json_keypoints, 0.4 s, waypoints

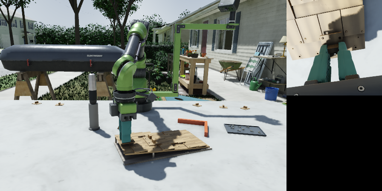R 521 -37 65, 0 0 -100, 95 32 0, 17. Camera 1157 4 359, -97 2 -24, 2 100 1
{"arm": {"points": [520.8, -37.0, 185.0, 503.4, -43.0, 65.0, 538.6, -31.3, 65.0]}}

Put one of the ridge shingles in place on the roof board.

{"arm": {"points": [523.8, -38.1, 179.2, 507.7, -43.7, 59.2, 540.2, -32.9, 59.2]}}
